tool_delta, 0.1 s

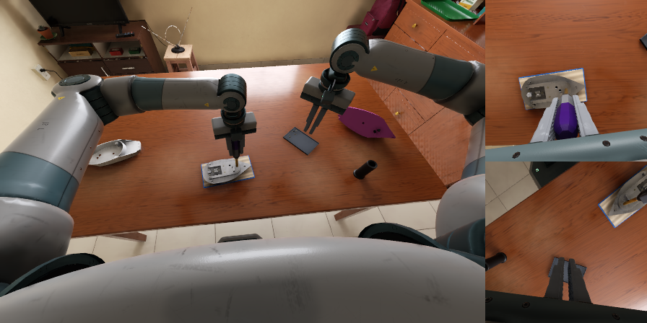R 237 471 409, 0 100 0, -82 0 57, 9. L -26 542 362, 0 100 2, 98 -1 22, 29. Base. Camera 690, 0 86 50, 100 0 0

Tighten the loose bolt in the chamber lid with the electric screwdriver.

R500500500500500500501 L500500504500500500490 B500500500
